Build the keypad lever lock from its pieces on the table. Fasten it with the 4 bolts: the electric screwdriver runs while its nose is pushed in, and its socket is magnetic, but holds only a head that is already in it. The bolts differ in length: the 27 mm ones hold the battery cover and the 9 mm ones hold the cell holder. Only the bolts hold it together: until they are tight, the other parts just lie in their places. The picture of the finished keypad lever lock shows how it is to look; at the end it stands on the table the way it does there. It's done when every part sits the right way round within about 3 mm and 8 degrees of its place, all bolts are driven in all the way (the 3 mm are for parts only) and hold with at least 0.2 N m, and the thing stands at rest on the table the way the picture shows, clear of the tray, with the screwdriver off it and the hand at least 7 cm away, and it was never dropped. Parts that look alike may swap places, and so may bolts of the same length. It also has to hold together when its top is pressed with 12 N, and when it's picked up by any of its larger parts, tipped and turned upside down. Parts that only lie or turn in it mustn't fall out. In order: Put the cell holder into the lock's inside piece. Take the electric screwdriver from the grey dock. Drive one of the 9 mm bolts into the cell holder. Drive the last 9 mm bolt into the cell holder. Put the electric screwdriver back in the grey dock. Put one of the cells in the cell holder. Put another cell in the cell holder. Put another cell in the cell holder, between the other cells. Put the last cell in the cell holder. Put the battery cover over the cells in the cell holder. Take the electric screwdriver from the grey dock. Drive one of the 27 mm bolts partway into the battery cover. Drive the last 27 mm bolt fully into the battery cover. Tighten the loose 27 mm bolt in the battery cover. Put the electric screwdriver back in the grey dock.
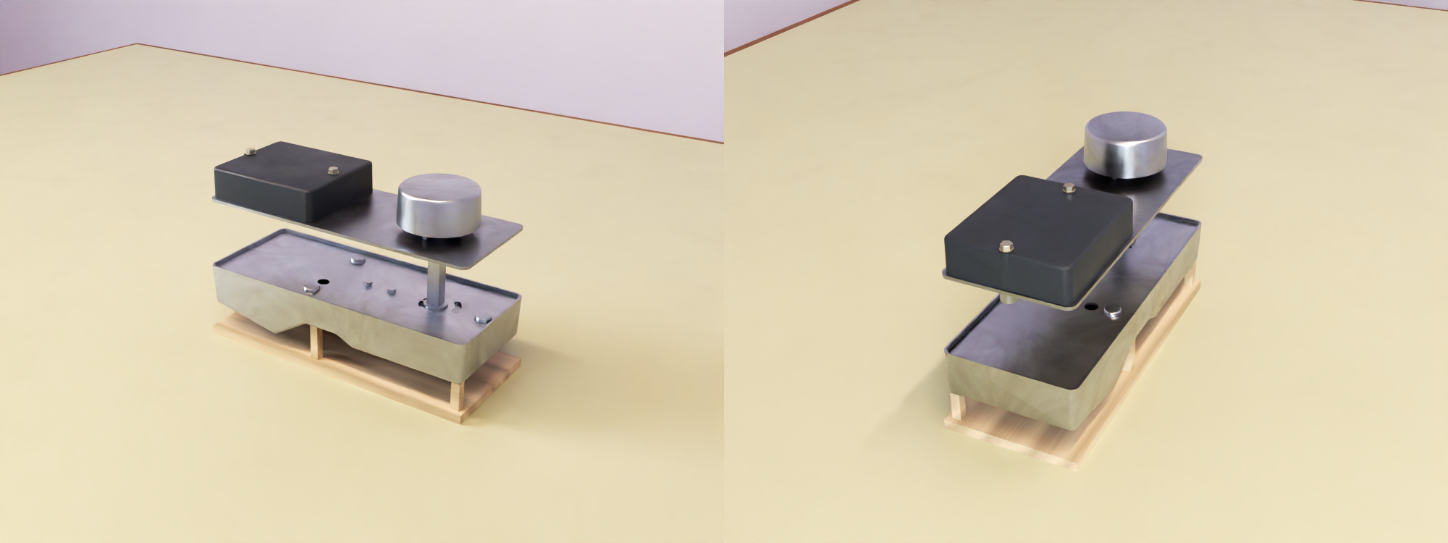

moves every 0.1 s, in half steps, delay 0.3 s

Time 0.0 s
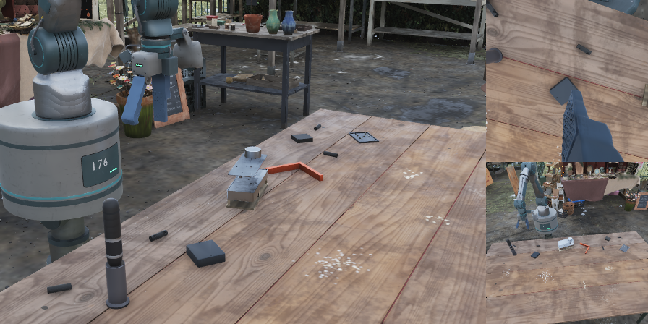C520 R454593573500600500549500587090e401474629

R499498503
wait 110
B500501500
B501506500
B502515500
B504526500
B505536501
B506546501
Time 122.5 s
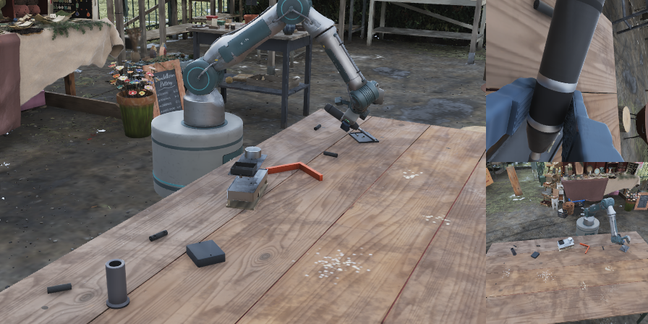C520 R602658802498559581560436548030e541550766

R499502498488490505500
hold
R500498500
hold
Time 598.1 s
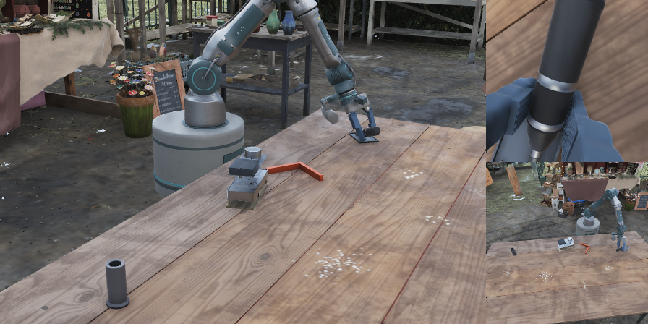C520 R611668772538589474408532475030e529534788

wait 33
R502496501498498499500
R506494502498494499500
R508494502498492499500
R503496503
hold
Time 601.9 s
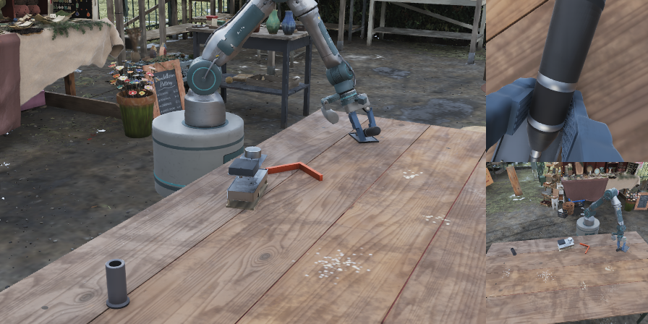C520 R612668772538589475409531473030e529534788

hold
R497494501498502506500
R495494502495506515500
R495494503494510523500
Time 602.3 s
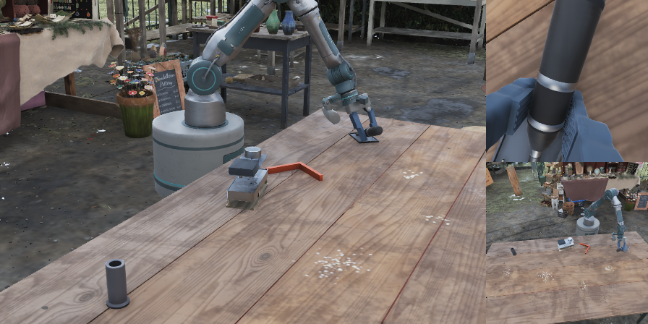C520 R612668772539589476409531472030e529535787

R491494501495512528500
R491494502496510528500
R492492500495510526500
R492492500495508519500
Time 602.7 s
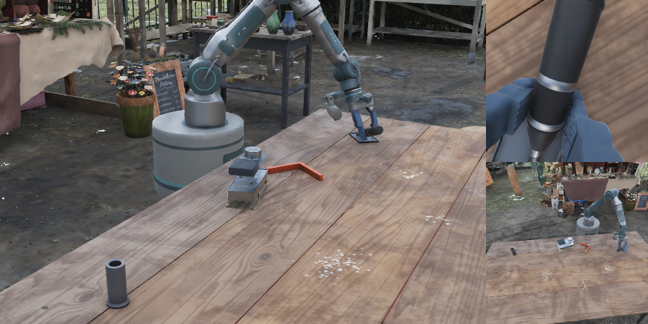C520 R612667772524593471404517476030e532537789

hold
hold
hold
hold
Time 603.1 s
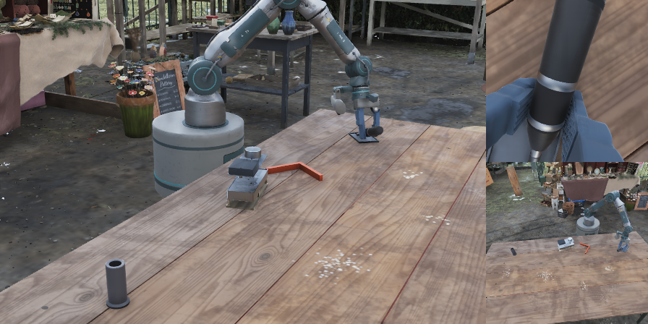C520 R611667773509594468402503481030e535540790

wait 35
R498494500500500502500
R496494501498504510500
R495494503496508520500
R493492503493510525500
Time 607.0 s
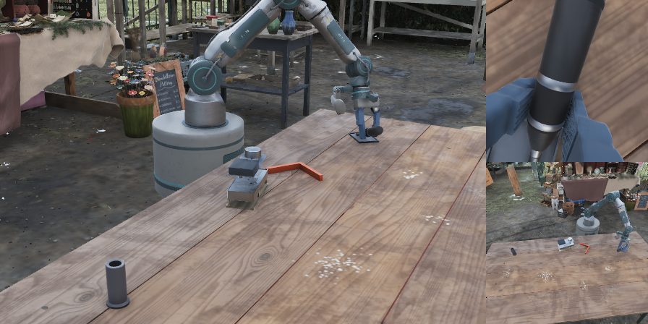C520 R611667772509594468402503481030e535540790

R493492503494510525500
R492492503494510525500
R492492503495510526500
R494494503496508518500
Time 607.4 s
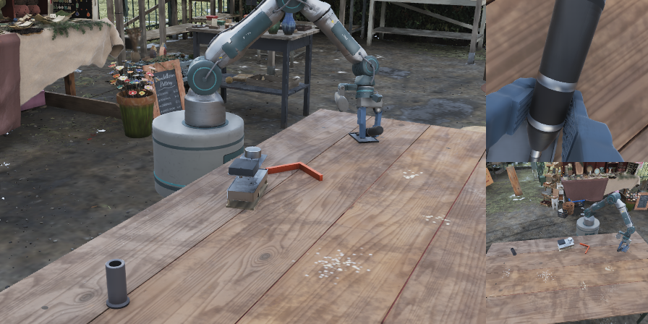C520 R610666773494594465402489486030e540546791

hold
hold
hold
hold
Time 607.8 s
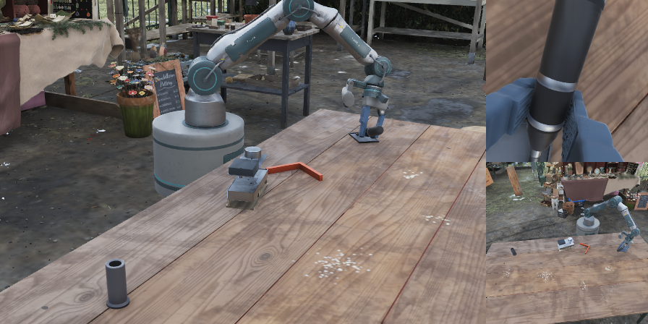C520 R609665773478591464404474493030e545551792

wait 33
R498494502
R500490504
R500486504
R498484504
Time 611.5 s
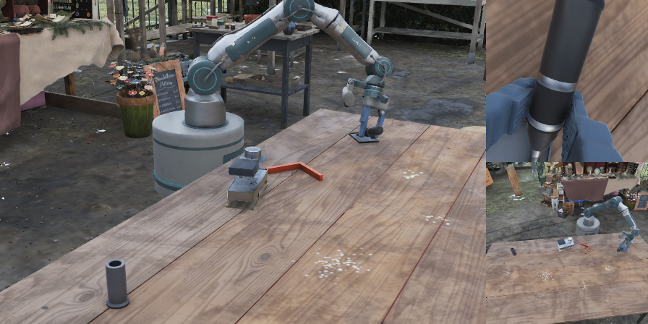C520 R609665773478591464404474493030e545551792

R498484498
R499484488
R501478480
R499472478
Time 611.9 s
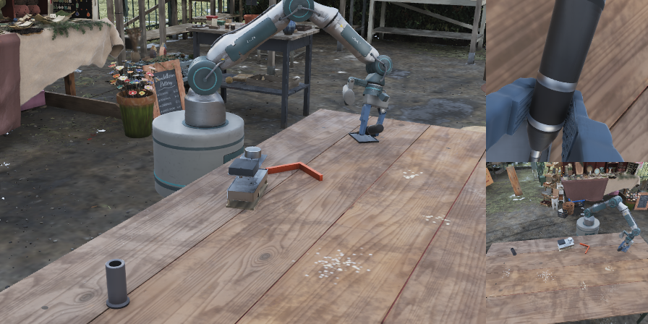C520 R609663773478591463404474493030e544551792

R499476486
hold
hold
hold
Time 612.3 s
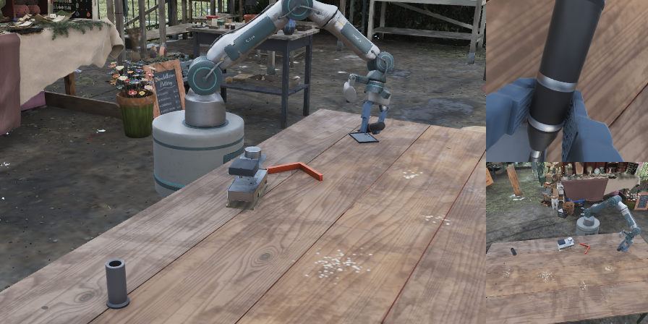C520 R610659770478591464404474493030e543549790

R498494500
hold
hold
hold
hold
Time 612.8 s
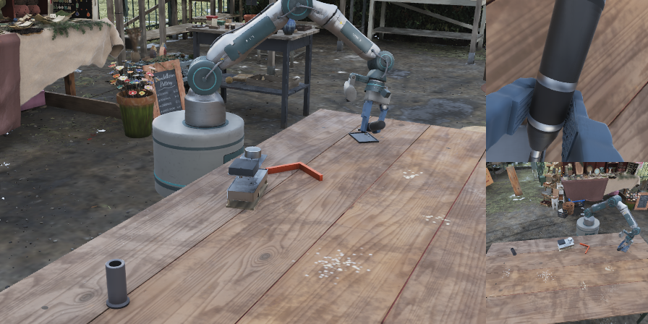C520 R610659770478591464404474493030e543549790

hold
hold
hold
hold
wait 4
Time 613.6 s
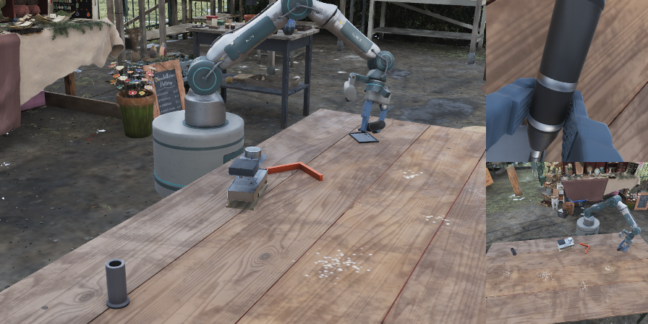C520 R610659770478591464404474493030e543549790

hold
hold
hold
hold
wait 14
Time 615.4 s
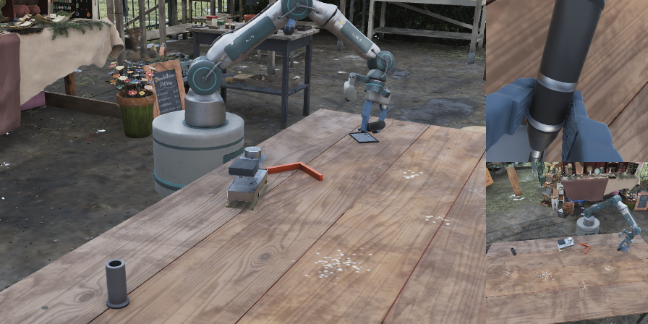C520 R610659770478591464404474493030e543549790

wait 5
R496494498
R483484485496502500500
R468472468490504501500
R449454445484508503500
R435444431480508503500
R428440422478508503500
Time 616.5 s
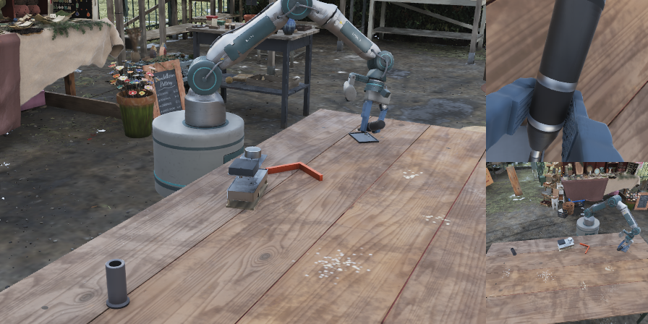C520 R607657767477589461404473495030e541547789

R427442423476508506500
R428446424476510506500
R429446425476510506500
R428446422476510505500
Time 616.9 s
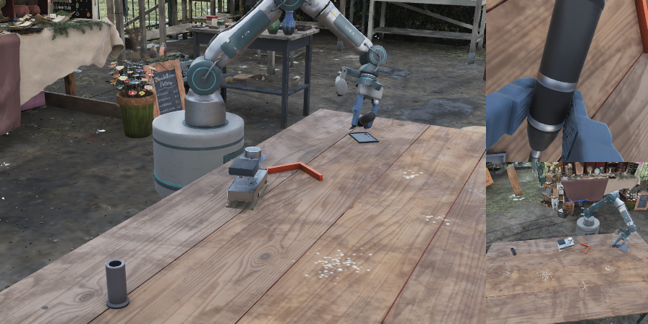C520 R595648754474584452404471503030e533538786

R426448421476508505500
R423452423476510505500
R422456423474510506500
R423454424474510506500
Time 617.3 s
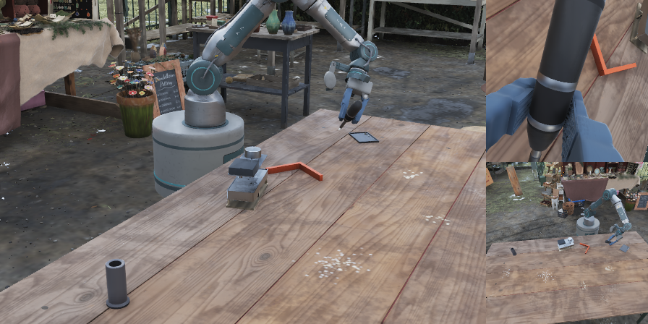C520 R582638739467574441406469514030e525532782

R424454426476510505500
R424454422476512503500
R422460418474512503500
R425462421474512504500
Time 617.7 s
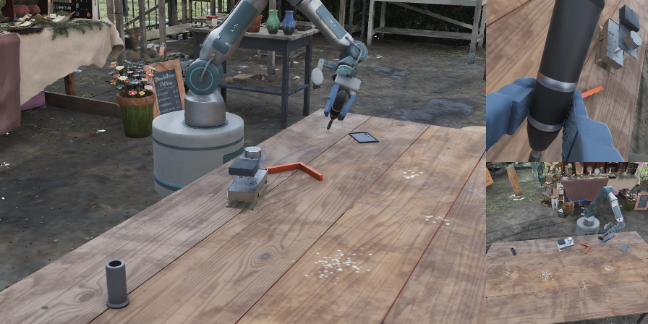C520 R565629722460561432408469526030e518527778

R423460424476512504500
R424456426476514503500
R423456423476514503500
R422456421476514502500
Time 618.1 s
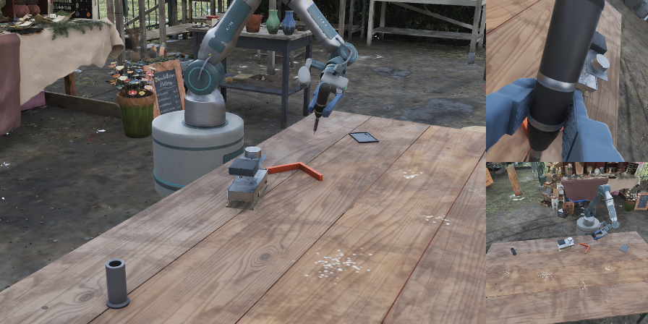C520 R550621706453549426412473538030e513525772

R419456419476514503500
R420456421475514502500
R424458423473514503500
R425460426474514504500
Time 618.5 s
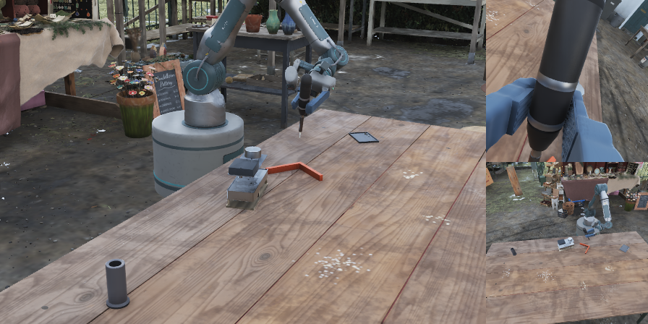C520 R536614692446538425416478549030e508523766

R425464426475514502500
R420466423475514503500
R417470422474514503500
R418472423474514504500
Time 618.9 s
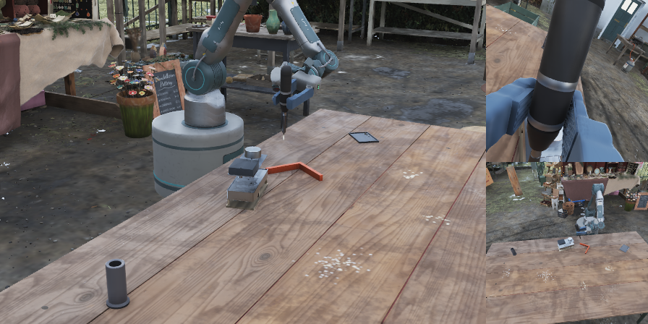C520 R521606676438524425422485560030e504523759

R426476427476512504500
R440492438481510505500
R455510454484508503500
R475528474
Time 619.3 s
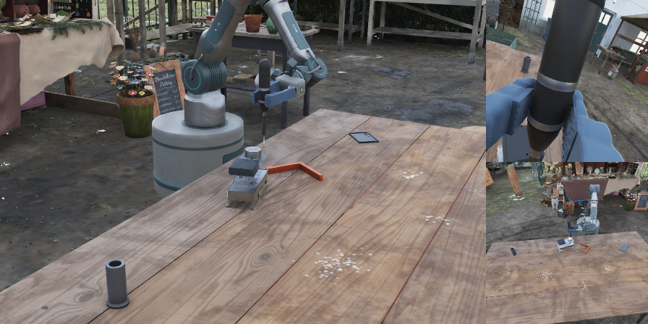C520 R505601660431510429428495569030e502526749

R491534492
R499522501
R500506503
hold
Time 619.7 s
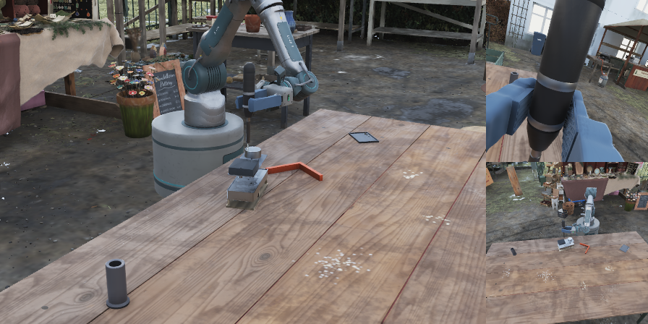C520 R497605651427503431431500573030e504531741

hold
hold
hold
hold
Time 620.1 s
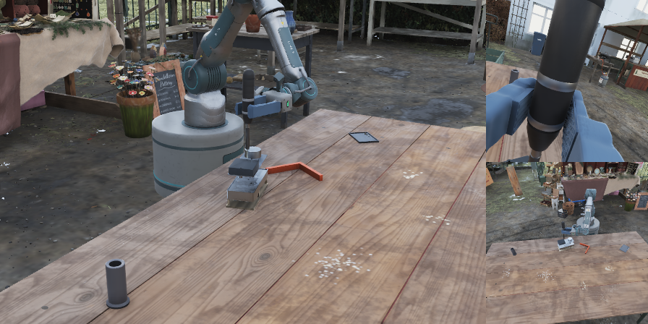C520 R497607651427503431431500573030e504531740

hold
hold
hold
hold
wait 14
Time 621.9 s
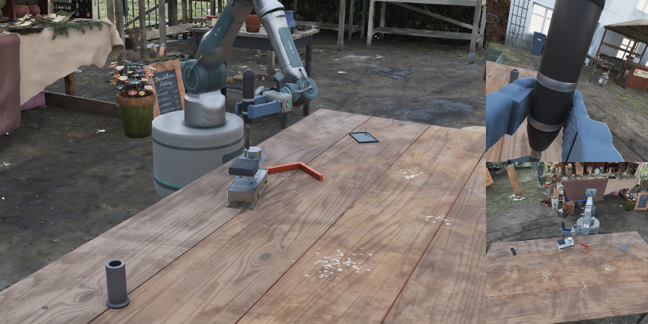C520 R497607651427503431431500573030e504531740

hold
hold
hold
hold
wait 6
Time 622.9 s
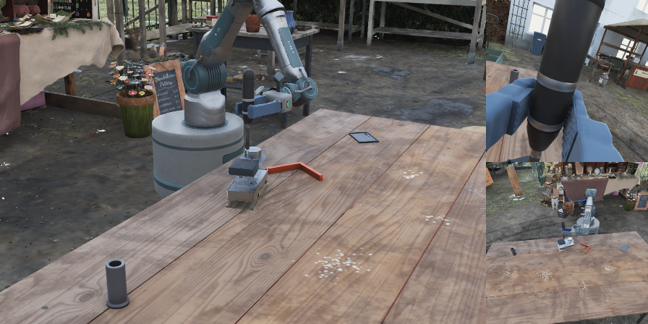C520 R497607651427503431431500573030e504531740

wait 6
R499496499
R496496493
hold
R499498499
hold
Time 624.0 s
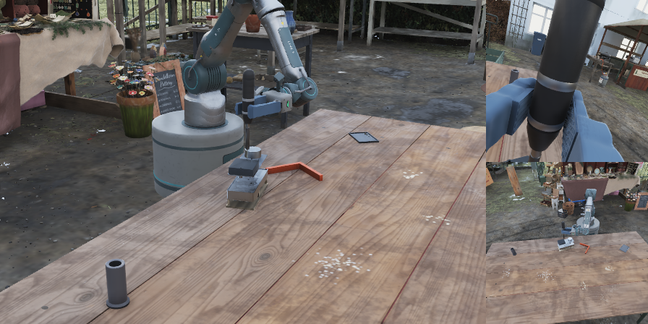C520 R497607650427503431431500573030e504532740

R500500503
R499500504
hold
R500498503
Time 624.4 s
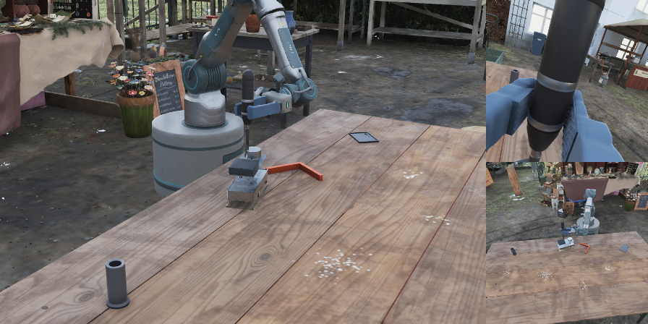C520 R497607650427503431431500573030e504532739

hold
R500498503
R499498501
R497500503
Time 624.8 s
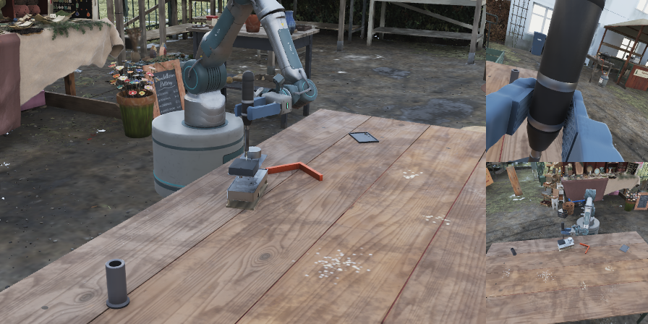C520 R497608650427503431431500573030e505532739

R499496501
R500496503
R500496503
hold
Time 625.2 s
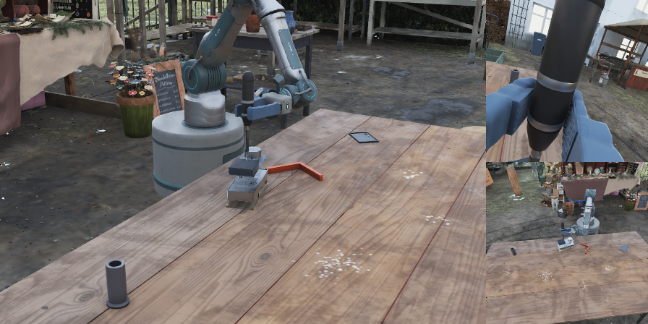C520 R497608650427503431431500573030e505532739

hold
hold
hold
hold
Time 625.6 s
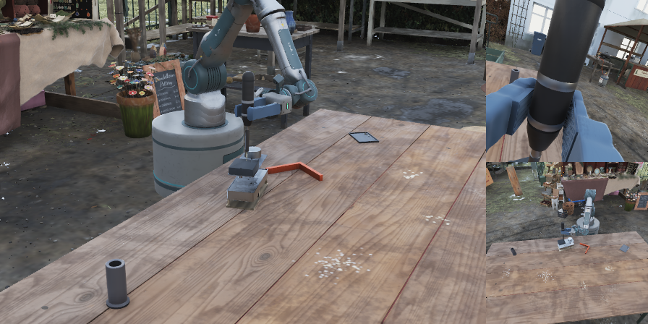C520 R497608650427503431431500573030e505532739

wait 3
R500498503
hold
R499500501
R497500503
R497498503
hold
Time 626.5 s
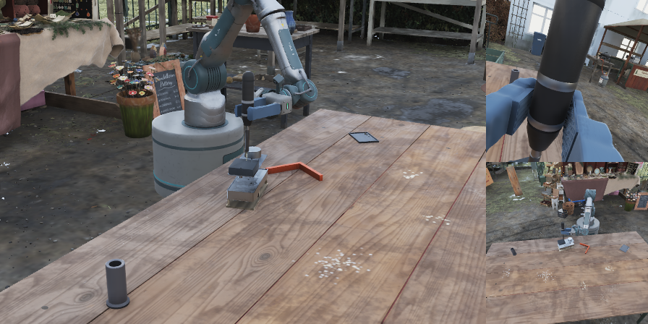C520 R497608650427503431431500573030e505532739

R500498503
hold
hold
hold
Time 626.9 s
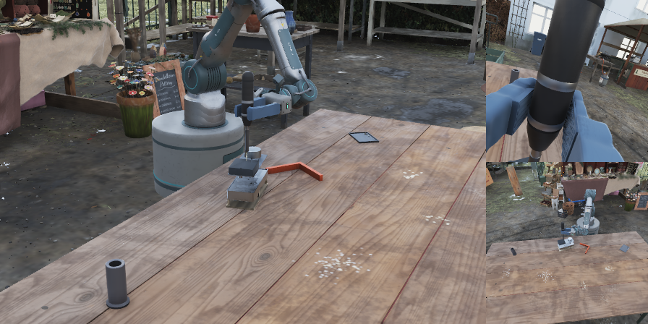C520 R497608650427503431431500573030e505532739

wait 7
R500494503
hold
R499492507
R499492510
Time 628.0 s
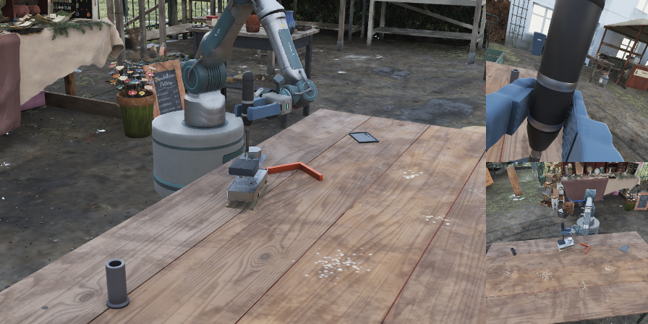C520 R497608650427503431431500573030e505532739

hold
hold
hold
hold
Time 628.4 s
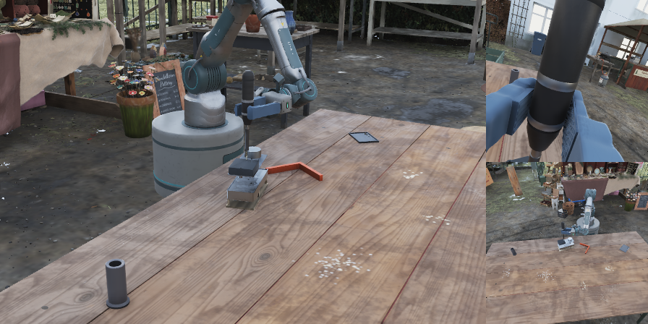C520 R497608651428503431431500572030e504532740

hold
hold
hold
hold
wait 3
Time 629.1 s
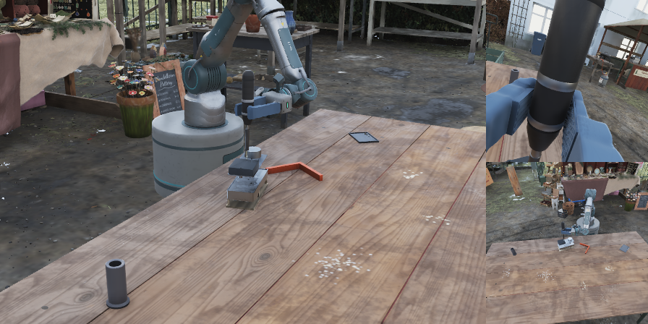C520 R497608650427503431431500573030e504532740

hold
hold
hold
hold
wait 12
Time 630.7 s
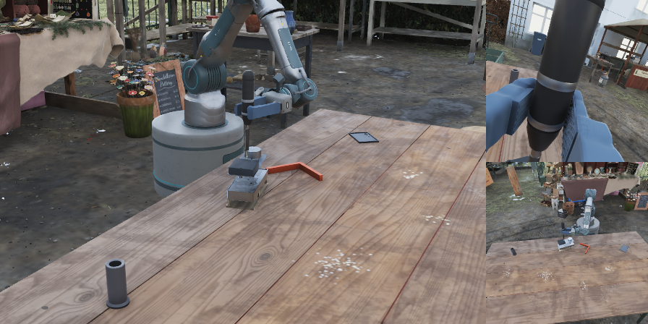C520 R497608650427503431431500573030e504532740

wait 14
R499498504
hold
R500500503
hold
R500500503
hold
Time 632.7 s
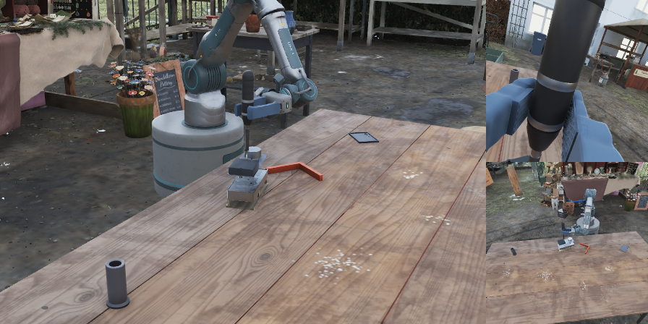C520 R497608651427503431431500573030e505532740

R497498503
R499498501
R500500503
R499502504
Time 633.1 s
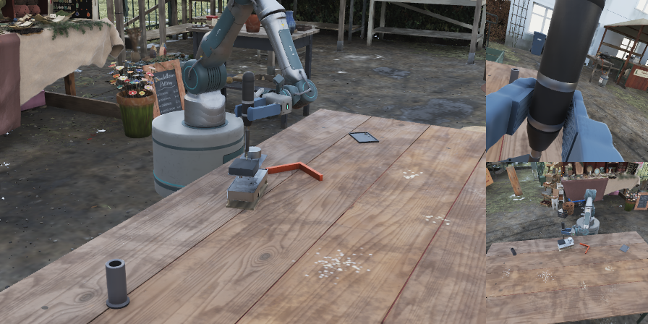C520 R497609651427503431431500573030e505532739

R499502504
R497504503
R499504501
R500504503
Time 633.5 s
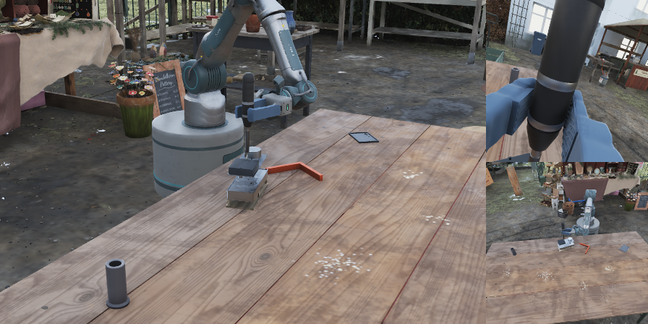C520 R497610651427503431431500573030e505533739

R500504503
R500504503
R499502501
R499502501
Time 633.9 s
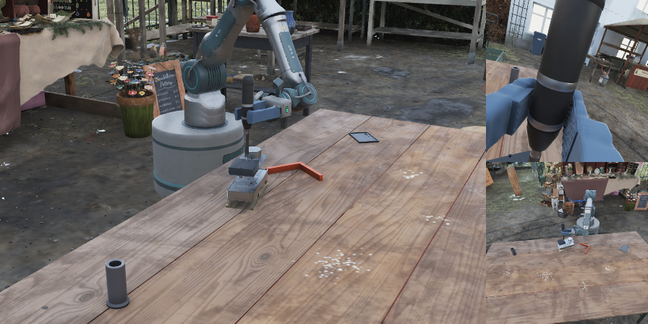C520 R497611651427503431431500573030e506534738

R499502504
R499500504
R499498504
R499498501
